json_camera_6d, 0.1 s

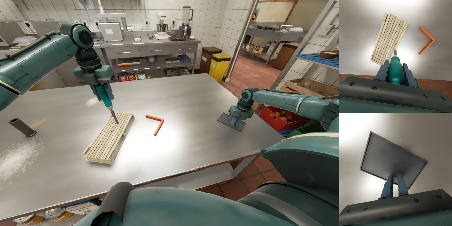R 398 64 696, 0 74 67, 100 4 -5, 12. L -263 -66 465, 0 73 68, 100 -6 7, 35. Base. Head -21 42. Camera 534, 0 -74 -67
{"right": {"position": [0.398, 0.064, 0.696], "rotation": [0.064, -0.669, 0.740, 0.998, 0.042, -0.048], "gripper": 0.012}, "left": {"position": [-0.263, -0.066, 0.465], "rotation": [-0.089, -0.678, 0.730, 0.996, -0.059, 0.067], "gripper": 0.035}, "base": [0.000, 0.000, 0.000], "head": [-0.363, 0.733]}

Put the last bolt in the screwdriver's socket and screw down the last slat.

{"right": {"position": [0.398, 0.065, 0.697], "rotation": [0.064, -0.669, 0.740, 0.998, 0.043, -0.048], "gripper": 0.012}, "left": {"position": [-0.263, -0.067, 0.465], "rotation": [-0.089, -0.678, 0.730, 0.996, -0.059, 0.067], "gripper": 0.000}, "base": [0.000, 0.000, 0.000], "head": [-0.362, 0.733]}
